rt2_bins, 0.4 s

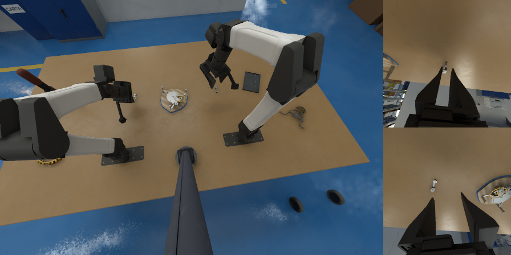R 326 -203 111, 18 10 -98, -48 88 0, 60. L 348 259 31, 57 -14 -81, 24 97 0, 20. Camera -103 -9 621, 38 -6 -92, -15 -99 0

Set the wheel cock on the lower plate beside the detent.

0 128 128 128 128 128 129 51 129 128 127 128 128 128 186
